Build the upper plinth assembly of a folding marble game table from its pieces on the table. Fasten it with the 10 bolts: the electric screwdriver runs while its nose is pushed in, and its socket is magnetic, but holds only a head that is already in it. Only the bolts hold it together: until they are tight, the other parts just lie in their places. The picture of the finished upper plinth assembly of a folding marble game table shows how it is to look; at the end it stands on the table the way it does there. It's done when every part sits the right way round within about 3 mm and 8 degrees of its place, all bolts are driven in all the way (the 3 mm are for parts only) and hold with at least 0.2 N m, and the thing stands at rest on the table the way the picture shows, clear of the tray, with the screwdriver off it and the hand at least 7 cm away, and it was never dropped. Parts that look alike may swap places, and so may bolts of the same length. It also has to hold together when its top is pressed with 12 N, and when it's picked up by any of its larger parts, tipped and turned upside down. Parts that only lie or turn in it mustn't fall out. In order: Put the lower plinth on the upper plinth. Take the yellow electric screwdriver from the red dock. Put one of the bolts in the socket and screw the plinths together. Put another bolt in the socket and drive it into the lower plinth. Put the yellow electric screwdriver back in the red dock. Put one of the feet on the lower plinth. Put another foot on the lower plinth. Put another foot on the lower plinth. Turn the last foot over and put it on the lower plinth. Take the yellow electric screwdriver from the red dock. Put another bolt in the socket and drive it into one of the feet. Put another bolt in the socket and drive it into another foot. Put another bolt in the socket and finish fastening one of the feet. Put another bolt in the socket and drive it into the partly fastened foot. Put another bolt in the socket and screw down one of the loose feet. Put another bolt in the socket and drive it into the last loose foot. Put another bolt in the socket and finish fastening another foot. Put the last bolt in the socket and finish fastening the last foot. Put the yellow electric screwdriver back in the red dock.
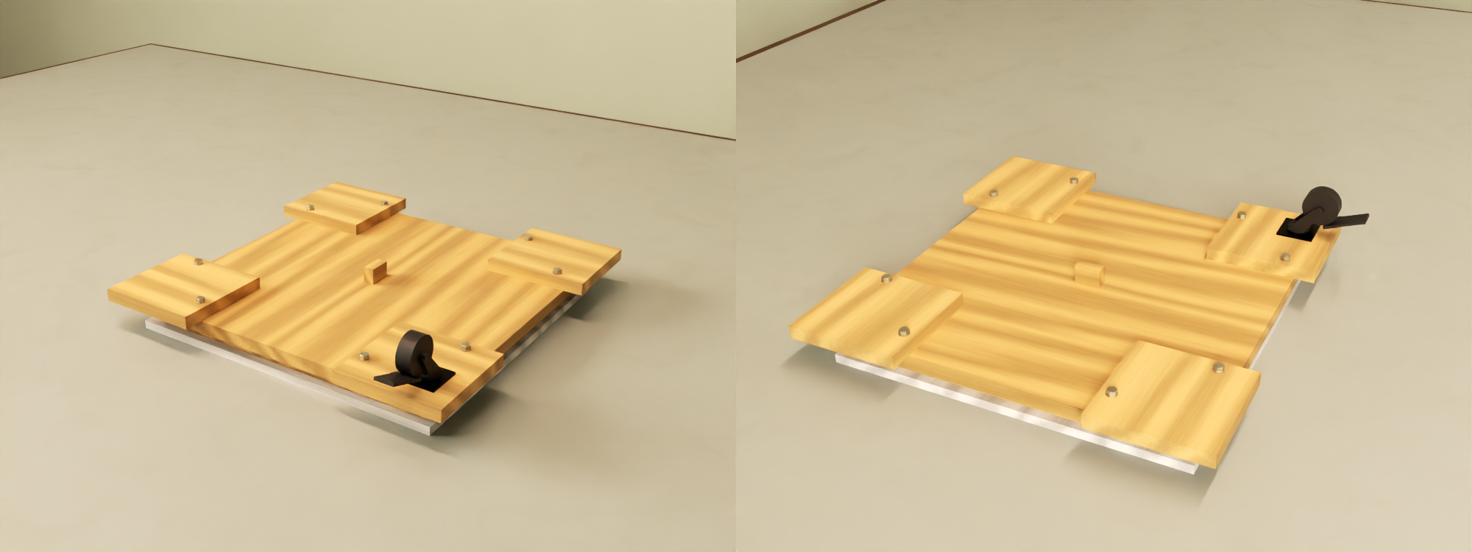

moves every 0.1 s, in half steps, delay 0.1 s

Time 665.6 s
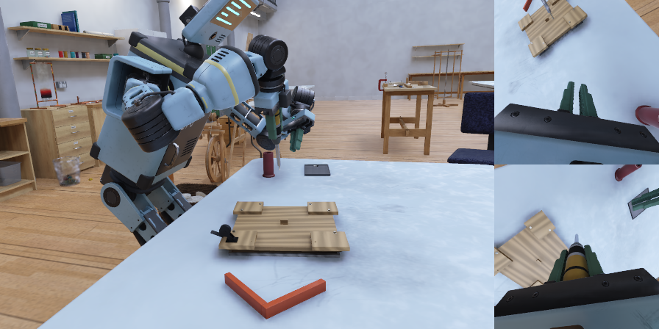C514 R516540487508594534547466581030e447524445 L537565553479574436448546572015e522567646

R464508396482516510500 L518514545496572441500
R464508398482518510500 L518514545498574443500
R466508398482518510500 L518512545498576445500
R468508398482518510500 L516514545497578447500
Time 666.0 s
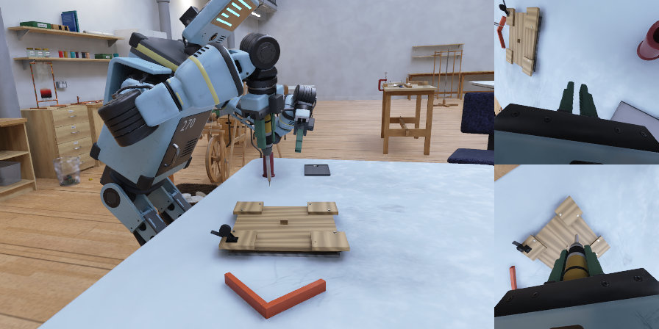C514 R508542465505598521559480578030e437520442 L541568563482582446514557581012e526562654

R468510396483518508500 L518514545499580449500
R468516400483516508500 L518514545501580452500
R470524413485514506500 L518514545501582454500
R476530430487512504500 L518514545502582456500
